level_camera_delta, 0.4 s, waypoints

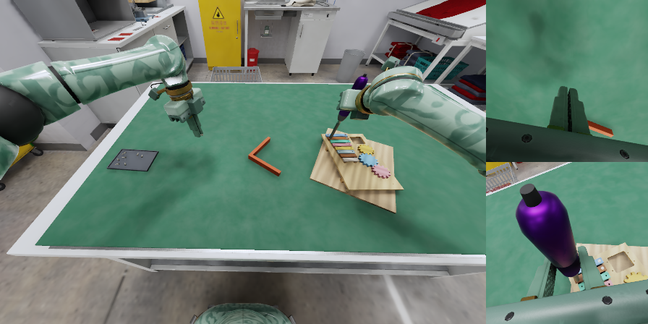R 338 286 476, 17 62 77, 98 0 -22, 31. L -146 339 415, 15 99 -7, 41 0 91, 2. Base. Head 0 50. Camera 455, 0 76 65, 100 0 0

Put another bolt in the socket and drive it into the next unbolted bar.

R500479501499499500470 L500500500500500500498 B500500500
